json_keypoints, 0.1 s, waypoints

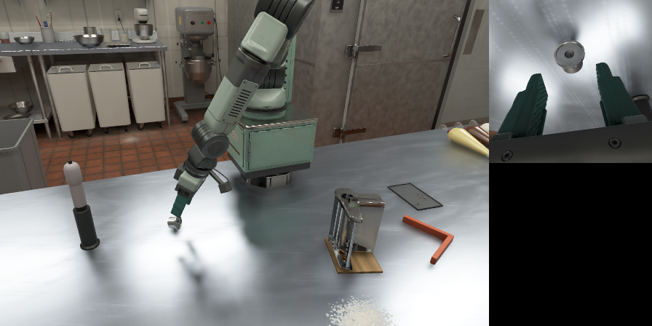R 215 -354 79, -23 -33 -92, 82 -57 0, 52. Camera 975 -466 579, -84 32 -44, 35 94 1
{"arm": {"points": [242.6, -315.3, 189.3, 185.3, -333.9, 79.5, 244.0, -375.0, 79.2]}}

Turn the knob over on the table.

{"arm": {"points": [241.9, -316.5, 176.9, 185.2, -334.0, 66.6, 244.1, -375.0, 66.2]}}
